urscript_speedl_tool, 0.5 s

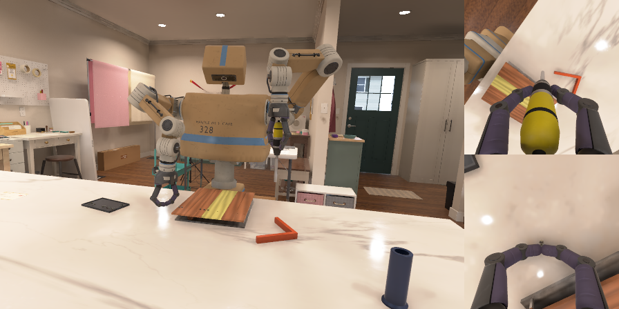R -242 371 1020, -7 99 8, 71 0 71, 0, tips 0 -7 129, 0 6 130. L 165 116 981, 3 100 4, 51 2 -86, 25, tips 0 21 145, 0 -20 146. Base. Camera 378, 1 16 99, 100 -4 0

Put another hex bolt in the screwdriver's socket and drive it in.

speedl(in_tool([0.009, -0.003, -0.018, -0.02, 0.00, 0.19]), a=5) # right
rq_move(255) # right
set_thumb([0.000, 0.000, 0.000]) # right
set_index([0.000, 0.000, 0.000]) # right
speedl(in_tool([-0.009, -0.005, 0.000, 0.00, 0.00, 0.00]), a=5) # left
rq_move(235) # left
set_thumb([0.000, 0.000, 0.000]) # left
set_index([0.000, 0.000, 0.000]) # left
set_base([0.000, 0.000, 0.000])
